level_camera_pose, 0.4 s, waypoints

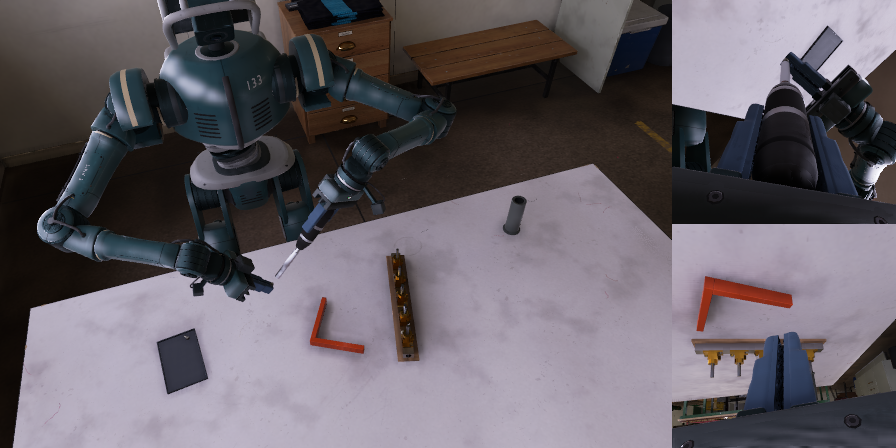R -214 978 743, 60 77 22, -40 5 91, 3. L -92 832 796, -61 76 -21, -49 -58 -65, 33. Base. Camera 1123, -4 72 69, 100 5 0
R446745436560577522460505591003 L477708449439576479451442435033 B500500500

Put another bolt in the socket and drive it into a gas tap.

R448743436560577522460505592000 L477708449439576479451442435000
